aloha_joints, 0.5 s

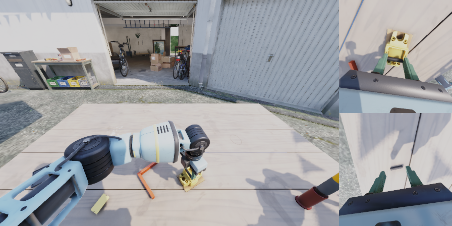R joints 93 84 -82 61 95 -74 -132, 386 -726 61, 0 0 -100, 95 31 0, 55. L joints 104 -3 -90 75 -103 88 17, 477 -90 72, 0 0 -100, -88 -47 0, 43. Torso joints 401. Base. Camera 204 0 565, 83 0 -56, 0 -100 0
[1.821, -0.056, -1.567, 1.311, -1.792, 1.529, 0.294, 0.39, 1.618, 1.462, -1.433, 1.071, 1.666, -1.299, -2.296, 0.50, 0.401, 0.000, 0.000, 0.000]

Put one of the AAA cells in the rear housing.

[1.802, -0.062, -1.583, 1.295, -1.807, 1.508, 0.288, 0.36, 1.618, 1.462, -1.433, 1.071, 1.667, -1.299, -2.296, 0.50, 0.401, 0.000, 0.000, 0.000]
